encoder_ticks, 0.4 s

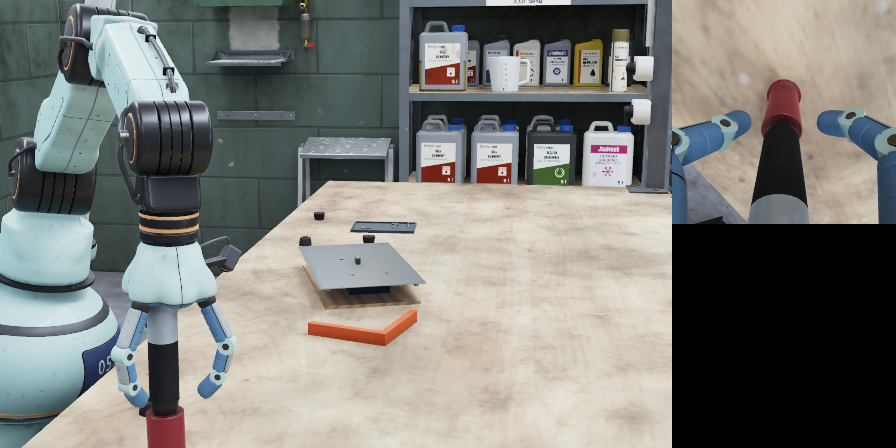R joints 55 43 60 8 71 -2, 345 -522 881, -4 -2 -100, 57 -82 0, 60, tips 0 -37 146, 32 19 146, -35 20 147. Torso joints 155. Base. Camera 684 -1395 1244, -18 96 -21, 98 18 -1
2677,2542,2725,2137,2853,2025,60,0,-37,146,32,19,146,-35,20,147,155,0,0,2048

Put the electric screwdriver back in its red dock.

2679,2538,2722,2137,2861,2024,60,0,-38,146,33,20,146,-33,19,146,155,0,0,2048
